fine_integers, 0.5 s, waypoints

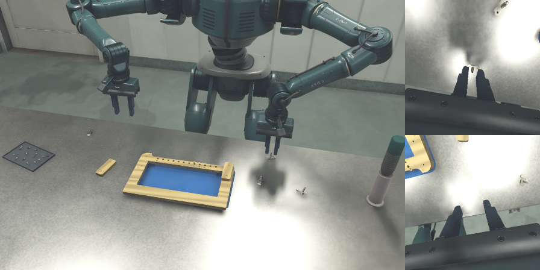R 382 -300 121, 0 0 -100, 2 -100 0, 42. L 377 202 40, 0 0 -100, 0 -100 0, 16. Base. Camera 1362 201 832, -77 -18 -61, -23 97 0
38169,-29971,12139,31399,355,33,4173,37714,20237,3985,-31381,-63,70,1619,0,0,0

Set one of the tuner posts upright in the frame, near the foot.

38178,-29931,12040,31407,354,30,4173,37714,20237,2185,-31468,-183,-57,1620,-50,-32,-1
